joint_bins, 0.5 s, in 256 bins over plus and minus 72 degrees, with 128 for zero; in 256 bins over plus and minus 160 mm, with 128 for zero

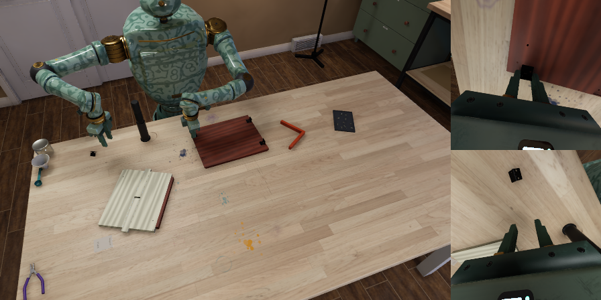R joints 109 75 -98 117 -123 104 130, 449 -364 106, 0 0 -100, -86 50 0, 36. L joints 81 13 -78 95 117 -122 33, 454 6 32, -13 -1 -99, 99 3 -13, 23. Torso joints 211. Base. Camera 1463 -157 1030, -64 20 -74, 32 95 -1

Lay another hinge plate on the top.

128 128 128 128 128 128 128 84 127 129 127 132 121 129 130 0 128 128 128 128
